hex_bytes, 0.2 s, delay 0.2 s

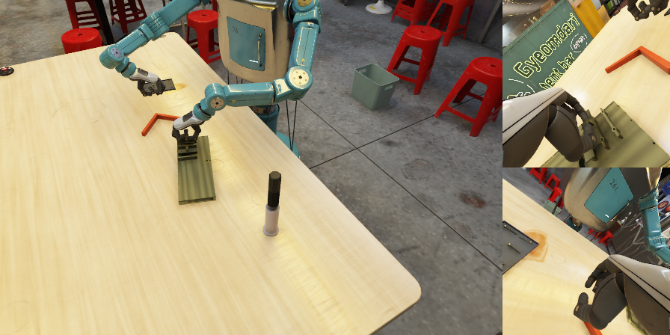R -398 766 1183, 7 100 0, 99 -7 14, 5, tips 18 32 106, 18 62 108, 6 43 74. L -231 778 909, -7 100 -1, 98 7 16, 0, tips 18 -35 106, 19 -54 108, 7 -45 63. Base. Camera 833, 0 71 71, 100 -1 0

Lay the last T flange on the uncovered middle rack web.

800800800800800800F0E8008008008008008008008008007F27FE8477E87DC7CAFEB800800800800800800800800800800800800
